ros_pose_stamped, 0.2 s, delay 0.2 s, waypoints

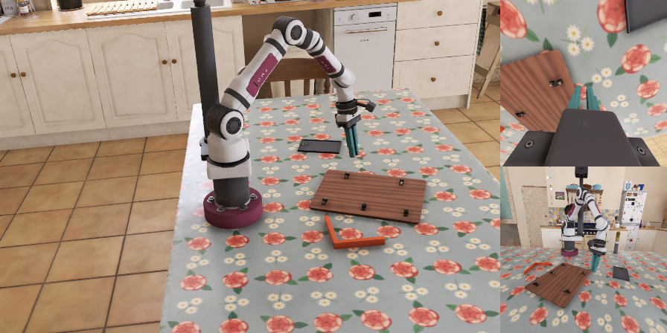R 397 209 62, 14 -14 -98, 69 73 -1, 10. Camera 45 -1306 819, 1 89 -46, 100 -4 -7
pose: {position: {x: 0.3969, y: 0.2088, z: 0.0623}, orientation: {x: 0.368, y: 0.925, z: -0.038, w: 0.089}}
gripper: {position: 0.0101}

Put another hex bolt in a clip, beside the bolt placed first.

pose: {position: {x: 0.3485, y: 0.3421, z: 0.0564}, orientation: {x: 0.049, y: 0.998, z: 0.000, w: 0.038}}
